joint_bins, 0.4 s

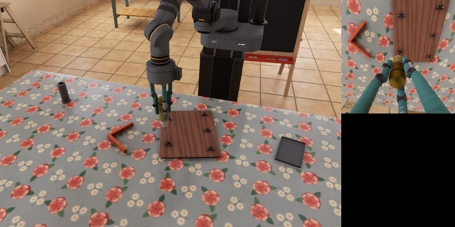R joints 25 -15 47 81 -11 57 -87, 651 -125 177, 6 4 -100, -87 50 -3, 36. Torso joints 801. Base. Camera 1398 141 766, -76 -24 -60, -29 96 -1

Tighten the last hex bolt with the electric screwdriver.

128 128 129 128 128 127 128 0 128 128 128 128
